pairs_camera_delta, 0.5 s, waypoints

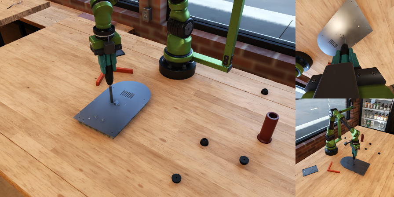R -139 -108 979, 0 78 63, -89 29 -35, 28. Camera 720, 0 -77 -63

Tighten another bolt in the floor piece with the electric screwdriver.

position x=-10 y=+4 z=-55 rotation rx=+0.1 ry=+0.1 rz=-0.1 grip=-27
